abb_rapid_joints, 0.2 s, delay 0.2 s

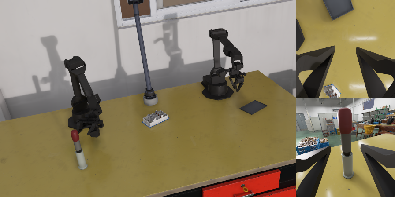R joints 25 4 145 57 -70 155, 453 -461 160, 89 -45 -3, -45 -89 0, 56. L joints 4 -9 108 0 81 -91, 365 446 186, 0 0 -100, 100 -10 0, 40. Camera 1875 -343 1095, -86 15 -49, 23 97 -10
T_ROB_R: MoveAbsJ [25.3,4.1,145.3,56.5,-70.3,155.0], vmax, fine, tool0;
T_ROB_R: g_MoveTo 56.2;
T_ROB_L: MoveAbsJ [4.4,-9.4,107.9,0.0,81.5,-91.2], vmax, fine, tool0;
T_ROB_L: g_MoveTo 39.7;

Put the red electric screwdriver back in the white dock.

T_ROB_R: MoveAbsJ [25.7,3.9,145.6,57.1,-70.5,154.9], vmax, fine, tool0;
